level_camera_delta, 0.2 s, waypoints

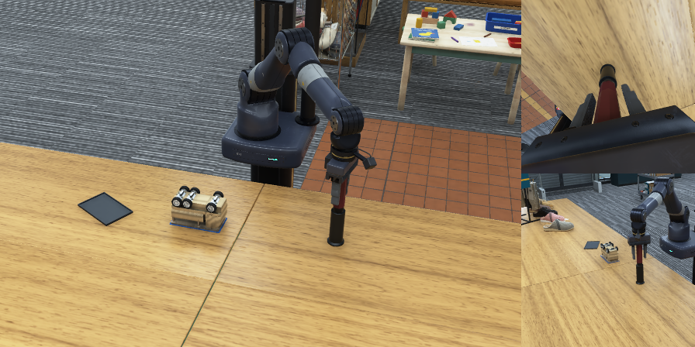R 220 963 1453, -1 100 0, -48 0 -88, 49. Base. Camera 1120, 0 53 85, 100 -1 0

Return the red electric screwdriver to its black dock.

R500500499500500500501 B500500500
